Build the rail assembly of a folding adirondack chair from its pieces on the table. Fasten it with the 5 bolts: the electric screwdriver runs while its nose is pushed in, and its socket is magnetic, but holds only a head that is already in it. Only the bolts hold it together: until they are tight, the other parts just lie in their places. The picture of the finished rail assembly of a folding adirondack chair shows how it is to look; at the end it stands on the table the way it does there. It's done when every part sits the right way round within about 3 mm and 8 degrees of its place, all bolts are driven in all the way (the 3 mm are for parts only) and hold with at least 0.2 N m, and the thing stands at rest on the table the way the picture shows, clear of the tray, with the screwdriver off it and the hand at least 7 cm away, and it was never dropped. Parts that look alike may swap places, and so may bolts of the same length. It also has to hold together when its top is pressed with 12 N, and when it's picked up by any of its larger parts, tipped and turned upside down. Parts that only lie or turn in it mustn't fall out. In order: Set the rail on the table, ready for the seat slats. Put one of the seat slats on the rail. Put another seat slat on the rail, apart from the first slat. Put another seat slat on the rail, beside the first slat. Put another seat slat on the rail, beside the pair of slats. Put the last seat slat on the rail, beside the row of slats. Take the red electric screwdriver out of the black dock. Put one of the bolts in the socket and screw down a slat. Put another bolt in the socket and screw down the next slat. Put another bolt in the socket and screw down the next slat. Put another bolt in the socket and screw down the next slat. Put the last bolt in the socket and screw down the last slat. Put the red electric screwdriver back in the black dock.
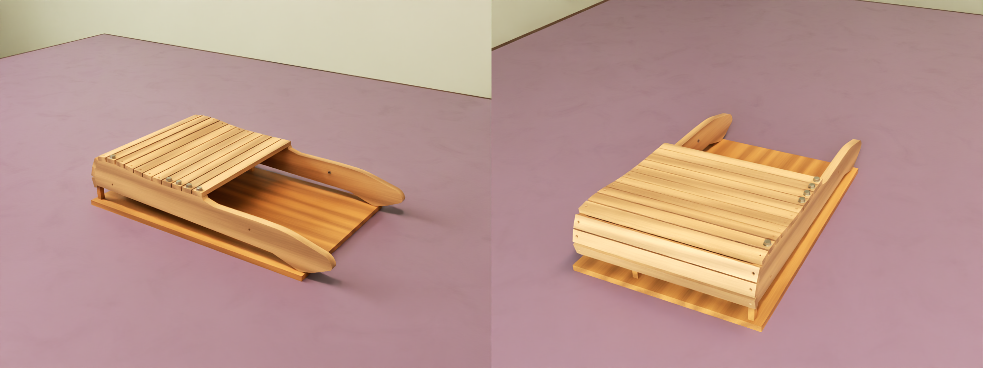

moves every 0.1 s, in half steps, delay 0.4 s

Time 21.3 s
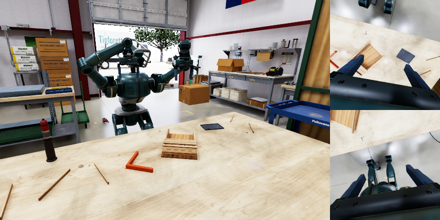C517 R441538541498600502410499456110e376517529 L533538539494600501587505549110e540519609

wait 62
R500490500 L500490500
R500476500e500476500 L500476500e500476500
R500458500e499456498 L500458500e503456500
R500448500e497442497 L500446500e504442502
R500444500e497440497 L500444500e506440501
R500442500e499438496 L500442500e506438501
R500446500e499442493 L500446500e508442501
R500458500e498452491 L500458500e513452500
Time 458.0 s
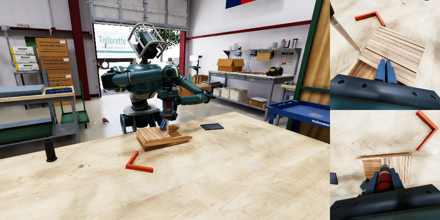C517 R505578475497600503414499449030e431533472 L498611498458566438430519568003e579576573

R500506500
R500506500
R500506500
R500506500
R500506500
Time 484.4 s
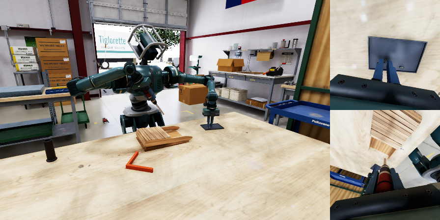C517 R481564496551580531420531552030e384543478 L583623542495600503600505507011e593552617

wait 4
L500504500
L500506500
L500510500
L500508500
L500508500
L500506500
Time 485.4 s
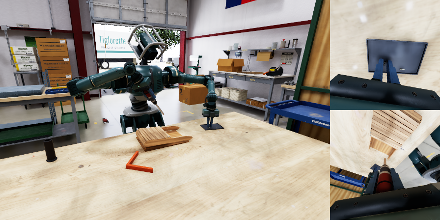C517 R481564496551580531420531552030e384543478 L583624543495600503600505506011e592552617

L500500500
hold
hold
hold
hold
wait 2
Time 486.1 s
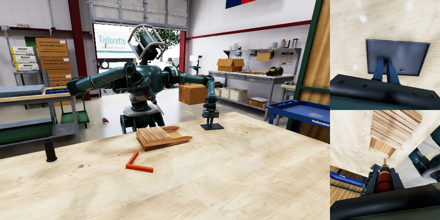C517 R481564496551580531420531552030e384543478 L583626543495600503600505506011e592552617

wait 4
L500498500
L500498500500500500495
hold
hold
hold
L501500502
L505500503
L507500505
L510500505
L507500505
hold
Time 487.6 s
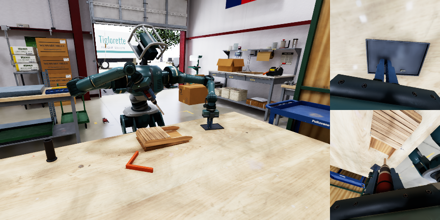C517 R481564496551580531420531552030e384543478 L583625543495600503600505506006e592552617

L500500500500500500505
hold
hold
hold
L500500497
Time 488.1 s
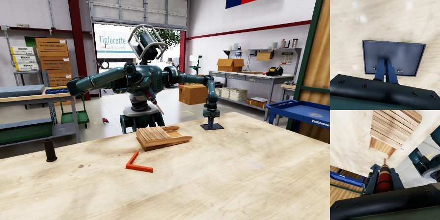C517 R481564496551580531420531552030e384543478 L585625544495600503600504506006e592552618

L499498490
L499498487
L500500484
L502502487
hold
L502502499
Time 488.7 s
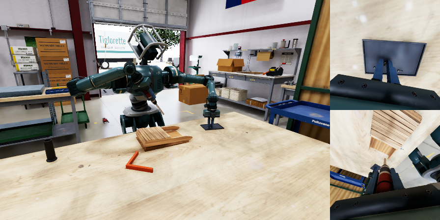C517 R481564496551580531420531552030e384543478 L585625543495600503600504506011e592552617

hold
hold
hold
hold
hold
hold
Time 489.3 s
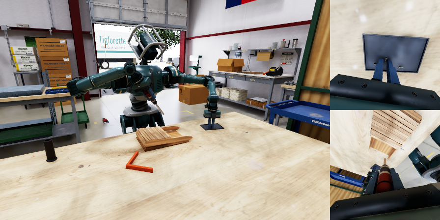C517 R481564496551580531420531552030e384543478 L585626540495600503600504506011e593553615

hold
hold
hold
hold
hold
hold
hold
hold
hold
L500500500500500500489
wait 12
L500494500
L498486501
L498474501
L500462500
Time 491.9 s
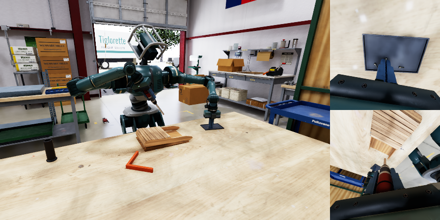C517 R481564496551580531420531552030e384543478 L585626540495600503600504506002e593553615

L497450497498498501500
L490440495500494503500
L478436493500484506500
L467440486498474510500
L449450481496462514500
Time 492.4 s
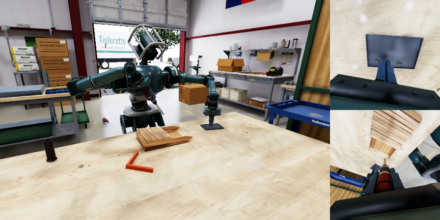C517 R481564496551580531420531552030e384543478 L585619541495600503600504506002e593552616

L434460473496452520500
L422470467497444524500
L413480464497438527500
L410488464499436530500
L410492464503434531500e502504472
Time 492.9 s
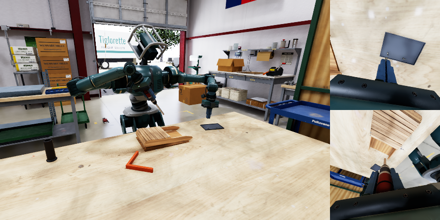C517 R481564496551580531420531552030e384543478 L577604537487599499595513528002e593549616

L412494463506436532500
L412494463508436533500
L410494464510438536500
L412492465513438536500
L412490465516440537500
